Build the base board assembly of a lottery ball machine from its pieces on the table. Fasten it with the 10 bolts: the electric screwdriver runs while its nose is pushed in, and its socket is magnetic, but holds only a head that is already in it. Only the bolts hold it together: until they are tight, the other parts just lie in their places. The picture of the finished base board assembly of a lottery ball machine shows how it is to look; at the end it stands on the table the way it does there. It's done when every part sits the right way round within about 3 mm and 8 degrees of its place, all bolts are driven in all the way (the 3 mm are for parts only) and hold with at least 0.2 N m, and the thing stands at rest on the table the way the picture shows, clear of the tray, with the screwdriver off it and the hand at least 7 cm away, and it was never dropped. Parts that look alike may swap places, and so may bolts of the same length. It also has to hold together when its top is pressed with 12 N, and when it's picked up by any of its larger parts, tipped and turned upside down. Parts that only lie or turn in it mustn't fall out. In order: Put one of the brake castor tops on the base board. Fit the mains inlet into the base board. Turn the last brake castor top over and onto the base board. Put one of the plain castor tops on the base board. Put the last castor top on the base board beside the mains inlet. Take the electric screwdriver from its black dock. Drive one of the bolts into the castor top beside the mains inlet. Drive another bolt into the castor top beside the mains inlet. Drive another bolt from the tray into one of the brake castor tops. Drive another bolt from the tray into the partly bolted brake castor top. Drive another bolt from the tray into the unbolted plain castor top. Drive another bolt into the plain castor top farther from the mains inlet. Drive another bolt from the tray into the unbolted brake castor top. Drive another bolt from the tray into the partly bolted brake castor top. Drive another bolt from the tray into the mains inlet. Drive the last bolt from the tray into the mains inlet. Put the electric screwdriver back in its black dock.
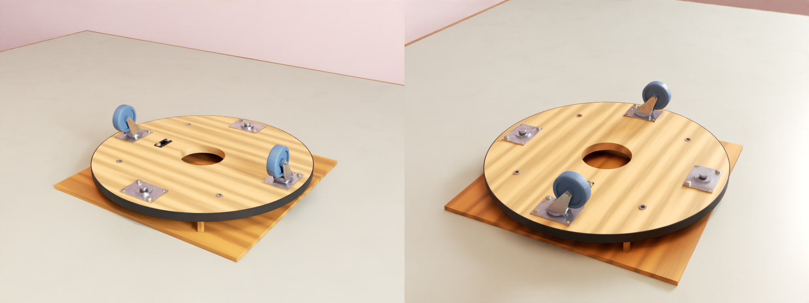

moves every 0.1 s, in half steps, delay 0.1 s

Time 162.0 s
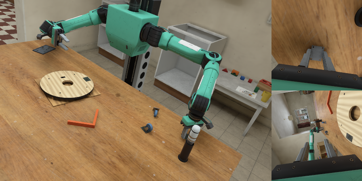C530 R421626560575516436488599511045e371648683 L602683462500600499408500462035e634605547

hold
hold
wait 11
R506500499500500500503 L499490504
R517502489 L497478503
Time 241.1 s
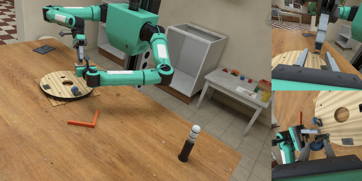C530 R445636538526576441465565568039e373608641 L446642537454515588589500546052e561622511

hold
hold
hold
hold
L502498502
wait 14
R499494504 L502498498
R497486512 L506496489
R489482522502502498500 L517492477498500500500
R471488531509510496500 L534490464495500495500
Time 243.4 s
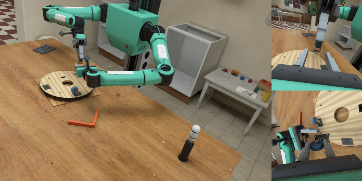C530 R445634539527576441465564568039e372607643 L447642535454515588589500546052e563621511

R452500535518522492500 L550490456488498487503
R440518534530536486500 L569496455477496475500e547448498
R434532531538546484500 L585500457464494460494
R437536527540552484500e496490507 L590502462455490452500
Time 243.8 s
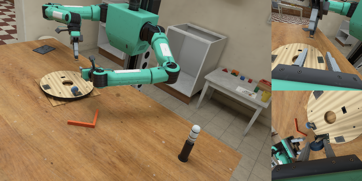C530 R436635545523582448481556581039e369606648 L457641527455527585588495548055e570615510

R441536526541556488500 L587504465452488449500
R443536527541556492500 L585504467450484448500
R446538525538558494500 L583504467447482450500
R446538523535560497500 L584500469446480454500
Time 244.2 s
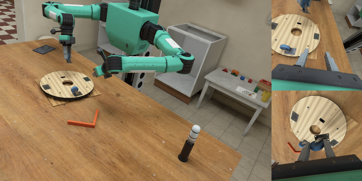C530 R423644551514594468522528593039e369604649 L477642518466569564578483560049e584599513

R446542521533560501500 L586496471446478456497
R450548522532558503500 L590496472447478460507
R457554521527552506500 L587496474452478465500
R468554516521540507500 L576494479461482473500
